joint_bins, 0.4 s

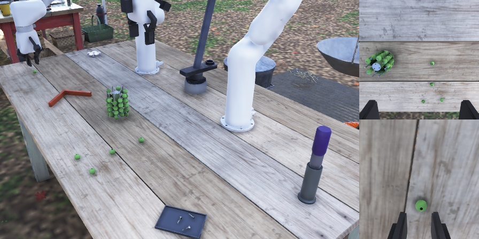R joints 107 -42 -133 101 -37 55 -111, 537 -646 68, 0 0 -100, 98 17 0, 30. L joints 64 -31 -25 123 -13 86 -137, 355 164 346, 0 0 -100, 0 100 0, 89. Camera 860 1068 644, -50 -70 -51, -81 59 0

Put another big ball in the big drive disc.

130 123 125 125 124 126 129 85 128 128 128 128 128 128 128 255
